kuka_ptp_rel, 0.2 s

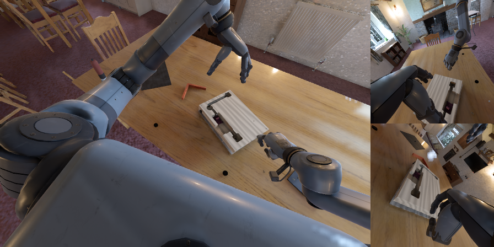R joints 84 104 -142 144 -22 -34 87, 378 -234 126, 16 -15 -98, 85 52 6, 1, tips 17 34 107, 25 59 109, 6 44 75, -13 40 67. L joints 52 32 -24 107 88 -99 -5, 497 13 334, -25 1 -97, -19 98 6, 96, tips 16 13 122, 29 -106 123, 6 -107 125, -18 -107 121. Torso joints 672. Base. Head 21 62. Camera 110 22 648, 44 17 -88, 36 -93 0

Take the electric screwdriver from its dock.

R: PTP_REL {A1 -0.04, A2 0.09, A3 0.01, A4 -0.10, A5 -0.12, A6 0.18, A7 0.08}
R: GRIP(0.6)
L: PTP_REL {A1 -4.38, A2 4.11, A3 5.03, A4 2.47, A5 2.35, A6 -0.66, A7 4.84}
